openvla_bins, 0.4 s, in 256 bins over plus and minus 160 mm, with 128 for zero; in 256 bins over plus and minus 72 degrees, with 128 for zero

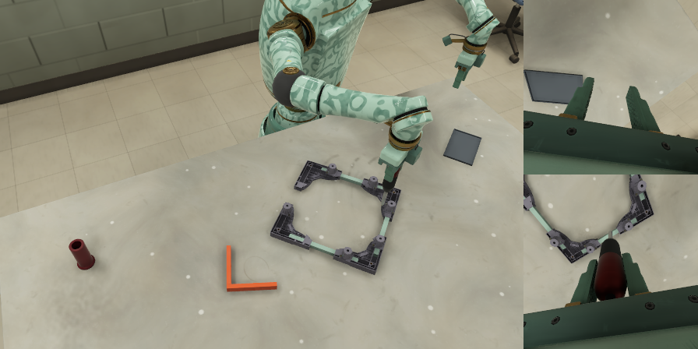R 329 -8 1114, 7 57 82, 65 -65 40, 32. L 680 -322 1529, -1 67 74, 61 -58 54, 46. Base. Camera 1086, 0 -66 -75

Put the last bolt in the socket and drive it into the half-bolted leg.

86 167 102 122 145 157 0 129 127 128 129 129 129 106 128 128 128
